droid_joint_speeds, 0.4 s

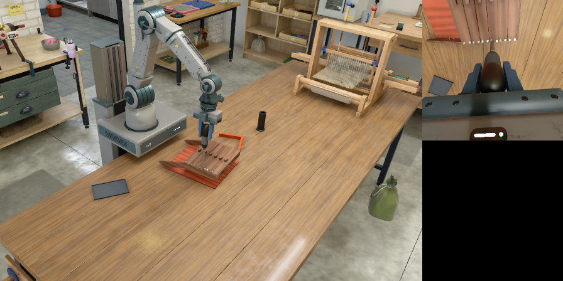R joints 6 11 10 120 -13 50 -85, 461 -7 1003, 3 -14 -99, 99 14 1, 34. Torso joints 506. Base. Camera 1274 -1060 1863, -50 67 -55, 78 62 4

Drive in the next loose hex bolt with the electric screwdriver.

[0.17, 0.02, -0.02, -0.04, 0.26, 0.01, -0.35, 0.78, 0.000, 0.000, 0.000, 0.000]
